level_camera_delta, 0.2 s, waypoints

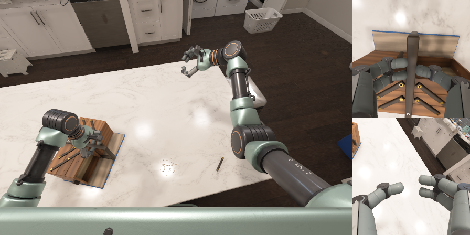R 31 448 595, -77 49 42, 20 -43 88, 23, tips 0 -21 129, 12 19 131, -12 20 131. L -358 642 274, 1 100 7, -18 7 -98, 11, tips 0 15 129, 12 -13 131, -12 -13 131. Base. Head 0 56. Camera 785, 0 83 56, 100 0 0

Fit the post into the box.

R500500500t500500500i500500500m500500500 L499501499500500500489t500494497i500505498m500505498 B500500500 E500500
